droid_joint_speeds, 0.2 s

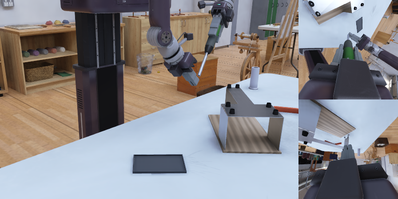R joints -4 61 34 83 105 42 -16, 431 -20 933, 15 65 -74, -98 -1 -21, 2. L joints 13 36 28 109 83 42 -80, 408 119 1075, 16 -64 -75, 18 -73 66, 32. Torso joints 917. Base. Camera 1084 -903 1231, -67 67 -32, 71 71 1

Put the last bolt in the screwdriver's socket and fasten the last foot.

[0.00, 0.00, 0.00, 0.00, 0.00, 0.00, 0.00, 1.00, -0.01, 0.00, 0.01, 0.00, 0.02, 0.00, -0.01, 0.76, 0.000, 0.000, 0.000, 0.00]
